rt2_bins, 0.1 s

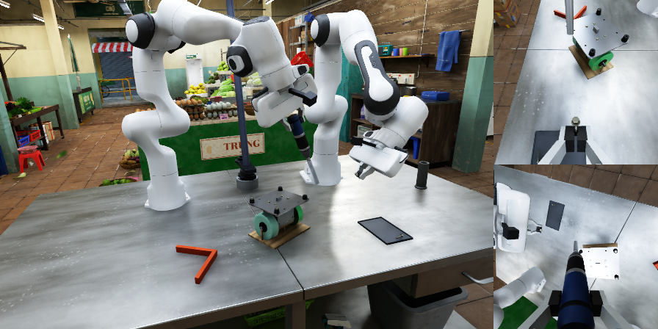R 500 22 378, 1 36 -93, 31 -89 -34, 31. L 490 251 190, 0 -69 -73, -100 0 0, 3. Camera 1300 -319 541, -92 23 -31, 25 97 -5

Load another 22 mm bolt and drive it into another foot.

0 126 137 128 143 128 128 255 128 128 128 128 128 128 255
